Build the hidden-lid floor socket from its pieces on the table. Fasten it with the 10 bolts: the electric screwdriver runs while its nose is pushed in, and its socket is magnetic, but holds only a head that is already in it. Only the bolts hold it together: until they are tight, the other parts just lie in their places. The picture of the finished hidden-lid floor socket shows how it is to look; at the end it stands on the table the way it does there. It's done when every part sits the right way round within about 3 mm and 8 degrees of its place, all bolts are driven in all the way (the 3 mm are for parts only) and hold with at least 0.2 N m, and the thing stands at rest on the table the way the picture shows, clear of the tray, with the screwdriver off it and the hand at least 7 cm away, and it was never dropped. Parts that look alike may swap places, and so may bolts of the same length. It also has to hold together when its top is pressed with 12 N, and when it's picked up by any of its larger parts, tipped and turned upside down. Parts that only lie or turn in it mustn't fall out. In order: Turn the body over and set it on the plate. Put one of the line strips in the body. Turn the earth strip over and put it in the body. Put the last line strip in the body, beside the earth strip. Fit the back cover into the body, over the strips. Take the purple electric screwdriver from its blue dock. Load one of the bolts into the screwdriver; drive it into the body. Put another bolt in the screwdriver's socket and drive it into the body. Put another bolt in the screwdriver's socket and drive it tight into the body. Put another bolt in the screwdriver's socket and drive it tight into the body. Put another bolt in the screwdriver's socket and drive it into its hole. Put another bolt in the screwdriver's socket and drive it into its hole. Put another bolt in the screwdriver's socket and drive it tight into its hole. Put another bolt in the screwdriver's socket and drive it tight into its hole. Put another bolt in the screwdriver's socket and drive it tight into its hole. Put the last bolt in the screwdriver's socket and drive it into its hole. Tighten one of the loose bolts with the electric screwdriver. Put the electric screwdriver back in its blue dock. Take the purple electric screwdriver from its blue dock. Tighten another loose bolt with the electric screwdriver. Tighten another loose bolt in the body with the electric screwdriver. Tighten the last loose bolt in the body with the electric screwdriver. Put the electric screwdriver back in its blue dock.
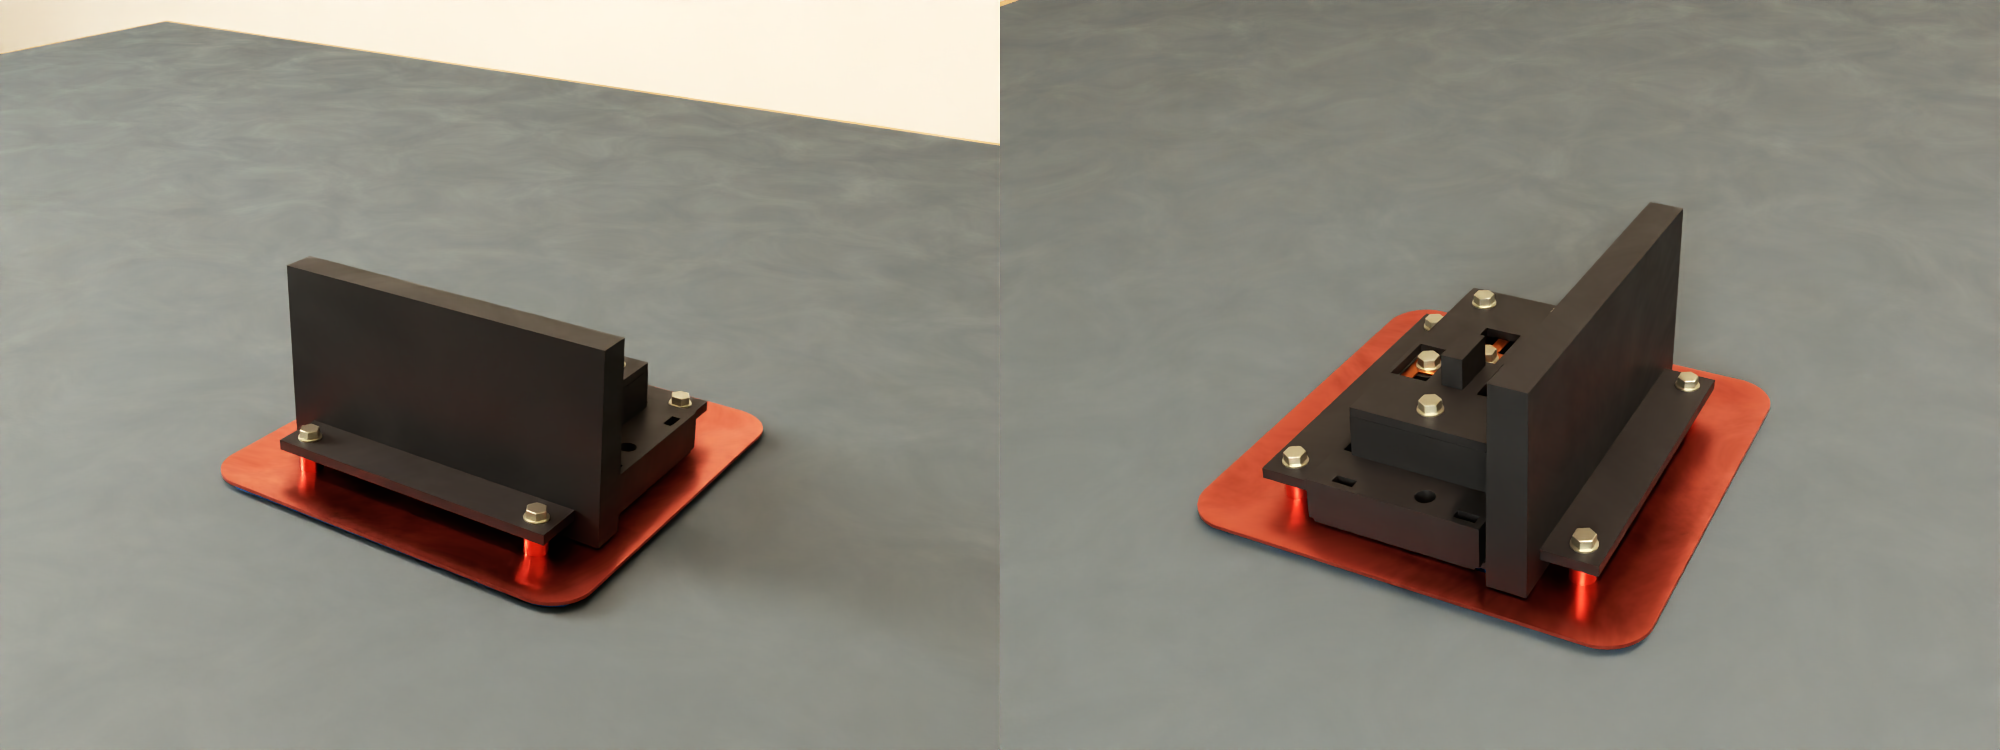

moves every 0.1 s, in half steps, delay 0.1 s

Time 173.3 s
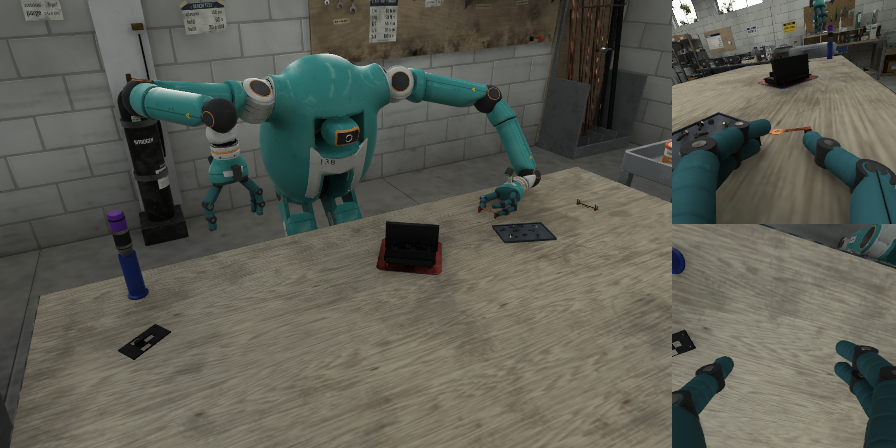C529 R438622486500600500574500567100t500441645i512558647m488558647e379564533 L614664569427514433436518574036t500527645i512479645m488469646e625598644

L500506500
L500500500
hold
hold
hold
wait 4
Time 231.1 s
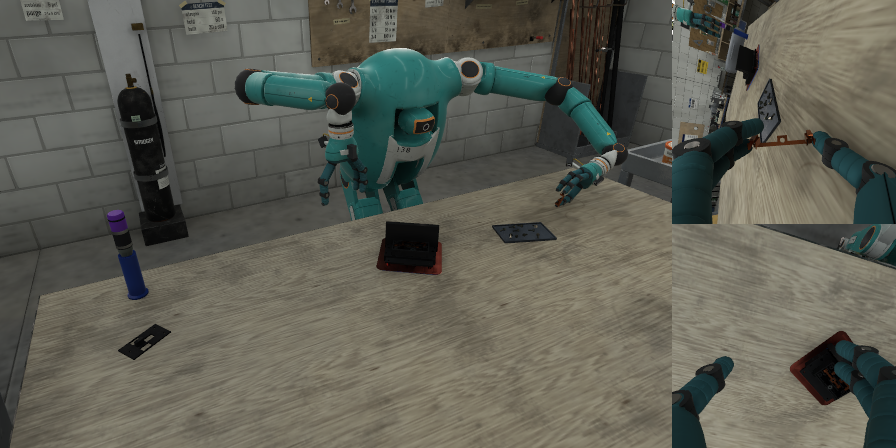C529 R500622515500600500574500567100t500441645i512558647m488558647e442565562 L667655570418537456513587548052t500536646i512473646m488461647e689596655

L489502499549478544500e498506487
L489502499551480545500
L492504498551482545500
L494508499551484545500
L495516502545488539500
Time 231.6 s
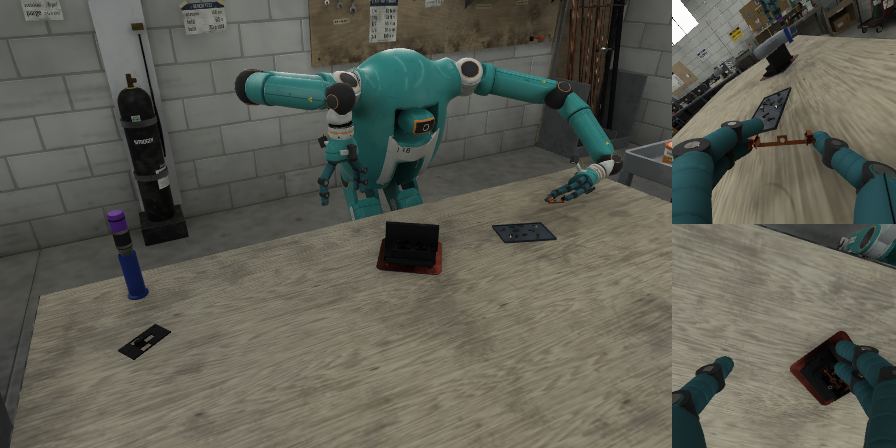C529 R500622515500600500574500567100t500441645i512558647m488558647e442565562 L664656569414521453466545582052t500536646i512473646m488461647e688600651

L499522502535492531500
L499522502522494522500
L497520501512496511500
L500514500
L500506500502500501500
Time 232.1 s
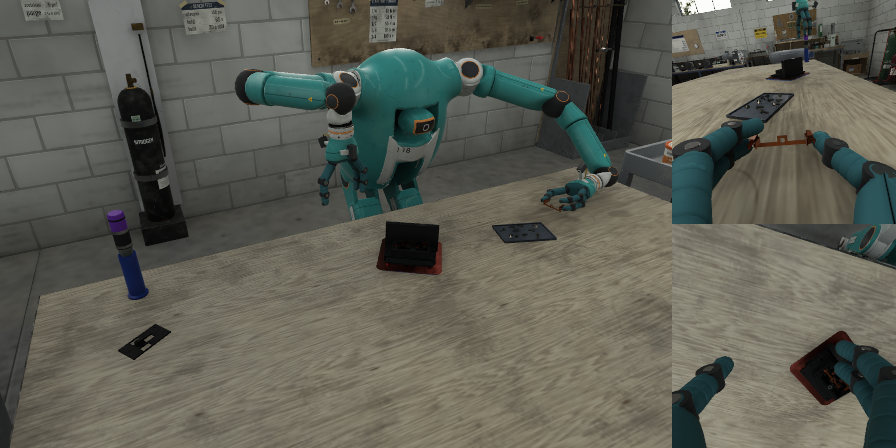C529 R500622515500600500574500567100t500441645i512558647m488558647e442565562 L663661569413513452454515587052t500536646i512473646m488461647e686606648

hold
hold
hold
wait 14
L500502500
L500504500
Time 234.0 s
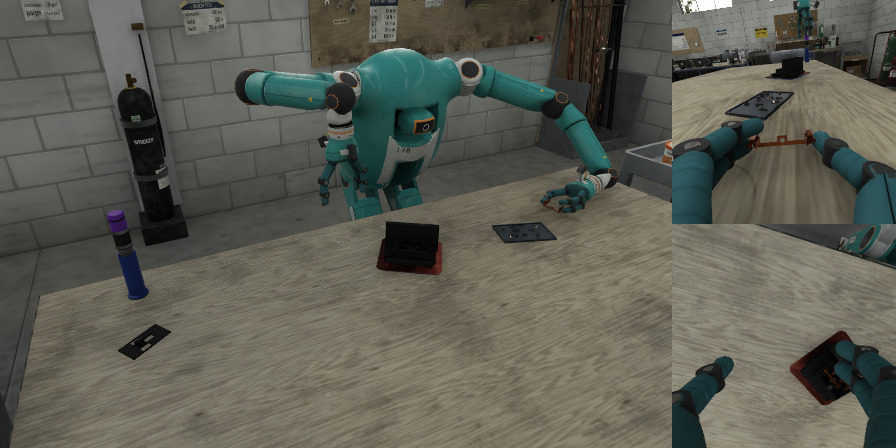C529 R500622515500600500574500567100t500441645i512558647m488558647e442565562 L663661569413513452454515587052t500536646i512473646m488461647e685606648

L501506503
L502506504
L502508504502500501500
L502508504
L501508503
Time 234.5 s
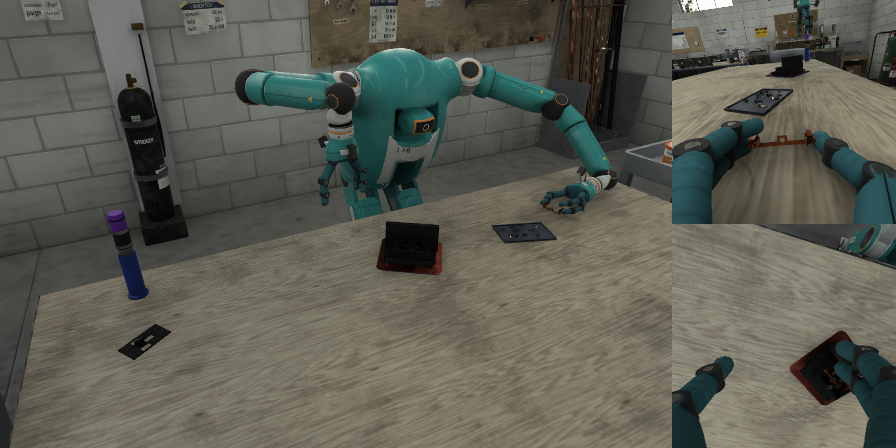C529 R500622515500600500574500567100t500441645i512558647m488558647e442565562 L664663570413513452454514587052t500536646i512473646m488461647e685607648

L501506503
L502506501
hold
L500504500
L500506500
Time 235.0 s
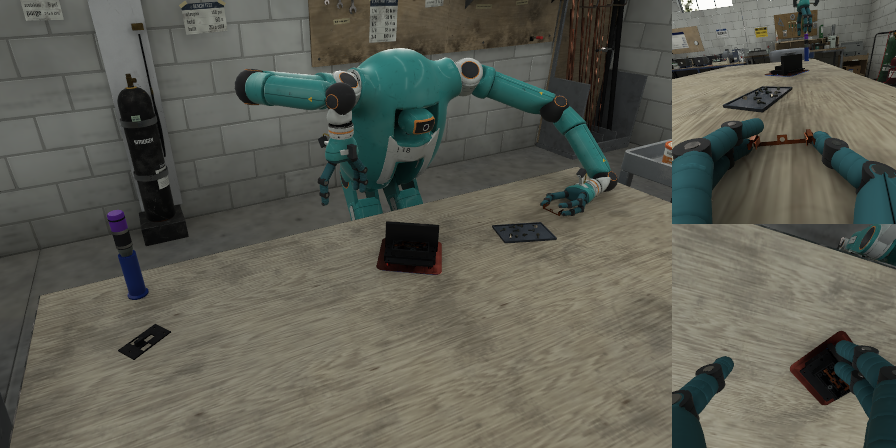C529 R500622515500600500574500567100t500441645i512558647m488558647e442565562 L664664571413513452454514588052t500536646i512473646m488461647e685608647

hold
L498498499
Lm500513498
Lt500492499
hold
